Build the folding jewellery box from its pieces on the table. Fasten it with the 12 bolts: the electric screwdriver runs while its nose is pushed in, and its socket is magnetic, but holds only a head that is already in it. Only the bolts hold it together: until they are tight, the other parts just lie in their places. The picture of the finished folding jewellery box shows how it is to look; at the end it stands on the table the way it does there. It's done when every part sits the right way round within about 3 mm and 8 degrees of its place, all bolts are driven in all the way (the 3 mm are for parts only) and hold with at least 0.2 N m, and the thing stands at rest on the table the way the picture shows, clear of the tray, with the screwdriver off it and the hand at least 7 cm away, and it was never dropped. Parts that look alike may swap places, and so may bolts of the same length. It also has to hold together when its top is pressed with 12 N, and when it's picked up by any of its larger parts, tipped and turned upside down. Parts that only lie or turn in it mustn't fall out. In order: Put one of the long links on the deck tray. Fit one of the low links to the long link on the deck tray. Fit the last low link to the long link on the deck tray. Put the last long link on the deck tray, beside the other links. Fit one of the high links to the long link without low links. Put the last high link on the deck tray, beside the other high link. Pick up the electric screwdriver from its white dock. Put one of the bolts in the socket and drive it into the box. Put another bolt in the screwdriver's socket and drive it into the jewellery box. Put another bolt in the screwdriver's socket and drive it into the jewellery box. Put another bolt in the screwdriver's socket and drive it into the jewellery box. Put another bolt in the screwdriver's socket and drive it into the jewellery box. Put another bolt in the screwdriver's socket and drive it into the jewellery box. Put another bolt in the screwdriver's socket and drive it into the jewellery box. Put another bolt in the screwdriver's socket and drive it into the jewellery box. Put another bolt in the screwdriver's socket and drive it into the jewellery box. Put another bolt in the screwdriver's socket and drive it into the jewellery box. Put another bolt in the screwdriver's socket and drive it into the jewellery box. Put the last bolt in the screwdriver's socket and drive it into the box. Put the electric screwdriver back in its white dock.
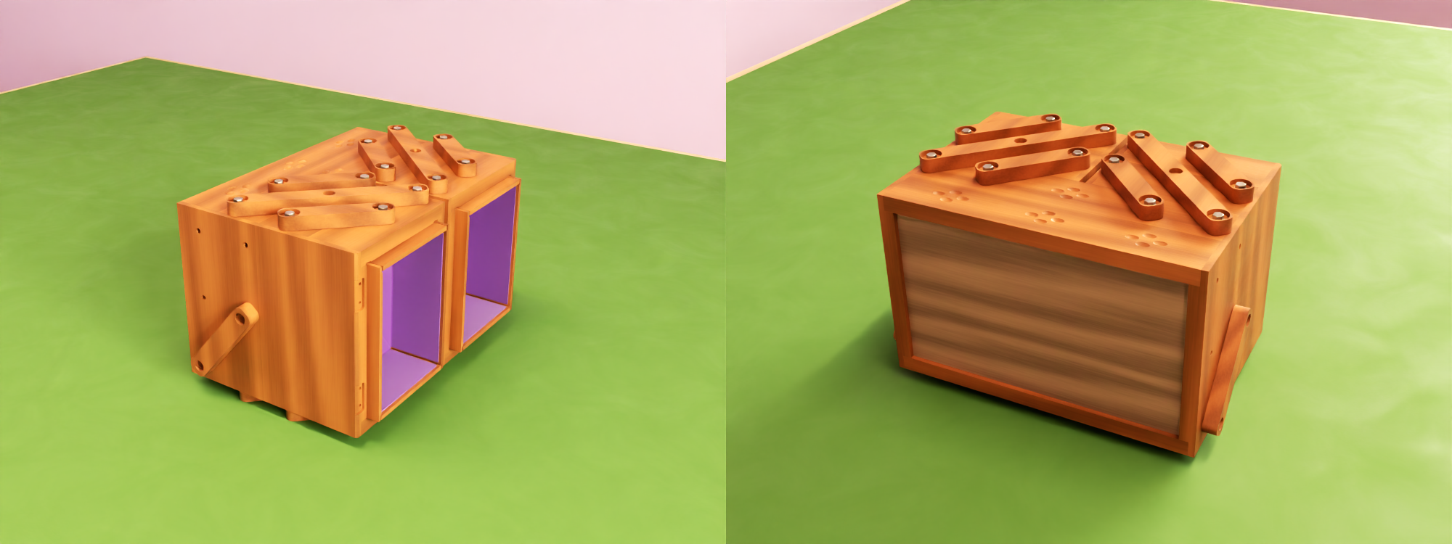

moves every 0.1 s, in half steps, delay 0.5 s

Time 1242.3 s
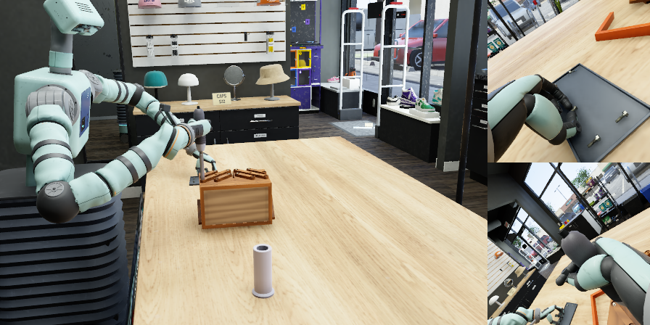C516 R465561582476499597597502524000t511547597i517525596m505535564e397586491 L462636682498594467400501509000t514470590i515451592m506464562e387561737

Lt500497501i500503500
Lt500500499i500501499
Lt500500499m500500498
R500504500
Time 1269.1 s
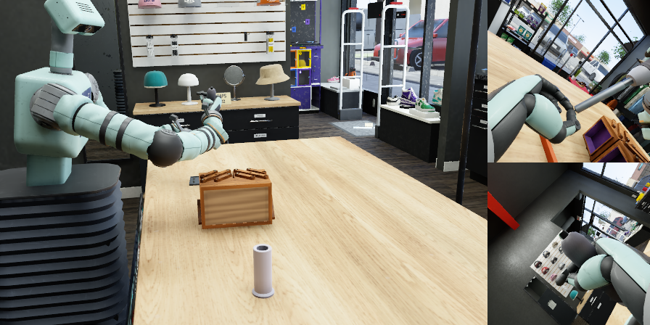C516 R463548642431458559571479568000t511547597i518525596m505535564e448567535 L469593653533508406406500467000t515467590i516456591m506464559e368600721

R499490494
R499488492
R499486492
R499486490
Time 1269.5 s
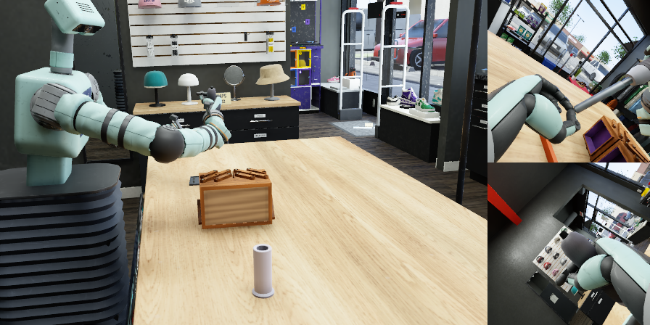C516 R463549642429459557568478570000t511547597i518525596m505535564e449566536 L469592653533508406406500467000t515467590i516456591m506464559e368600721

R499484490
R499484492 Lt500499500i500501500
R499488494
hold
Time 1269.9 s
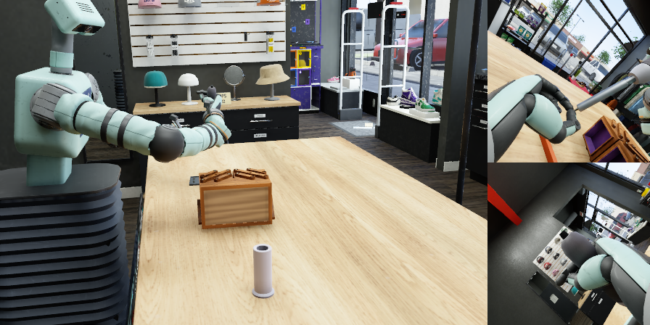C516 R463547641429459557568478570000t511547597i518525596m505535564e449565535 L469592653533508406406500467000t515467590i516456591m506464559e368600721

hold
hold
hold
hold
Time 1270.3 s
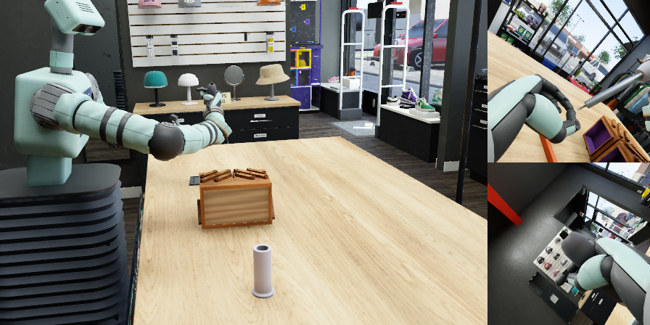C516 R464545640429459557568478570000t511547597i518525596m505535564e449564533 L468592653533508406406500467000t515467590i516457591m506464559e368600721

hold
hold
hold
hold
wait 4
